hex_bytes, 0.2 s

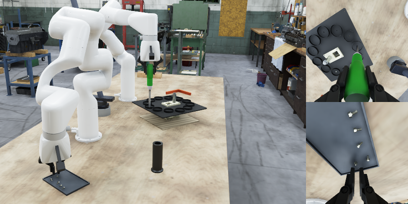R -346 556 982, -12 97 23, -88 0 -47, 9. L -11 303 1560, 1 100 -2, -99 1 -10, 34. Camera 596, 1 29 96, 100 -2 0

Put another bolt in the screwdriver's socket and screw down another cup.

800800800800800800E5D800800800800800800FFF
